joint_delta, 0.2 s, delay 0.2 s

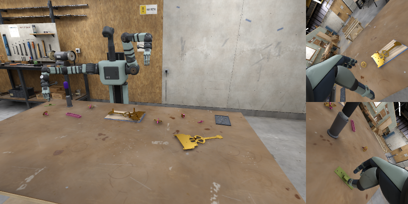R joints 115 105 76 97 68 -14 -118, 366 -509 50, 0 0 -100, 91 42 0, 10, tips 13 23 105, 13 55 105, 5 36 63, -9 33 56. L joints 170 -15 -67 107 -67 -36 -1, 390 354 366, 0 0 -100, -100 0 0, 81, tips 13 10 103, 18 -89 104, 3 -89 105, -11 -90 102. Torso joints 605. Base. Camera 1718 447 526, -94 -3 -34, -3 100 0

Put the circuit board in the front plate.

R492505467508460507493499i500500500m500500500r500500500
